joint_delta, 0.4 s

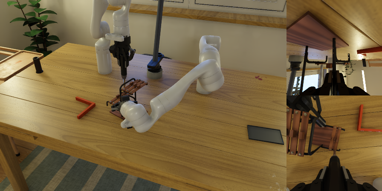R joints 66 15 27 101 -8 65 -42, 338 -52 249, 0 0 -100, -10 -100 0, 30. L joints 171 -85 119 58 4 86 -68, 472 -6 96, -69 -59 -42, 64 -76 0, 6. Camera 1344 449 814, -77 -30 -57, -36 93 -1

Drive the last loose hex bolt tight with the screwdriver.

R499504498510498485502490 L499497503505505492504494
